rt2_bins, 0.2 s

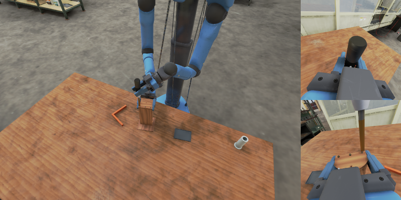R 549 -3 953, 91 27 -30, 28 -96 -1, 86. L 576 -44 1110, 68 -62 -40, -67 -74 1, 35. Base. Camera 1073 289 1724, -59 -29 -76, -43 90 -1

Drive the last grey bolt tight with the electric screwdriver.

0 128 128 128 128 128 128 48 129 129 128 128 128 128 255 128 128 128
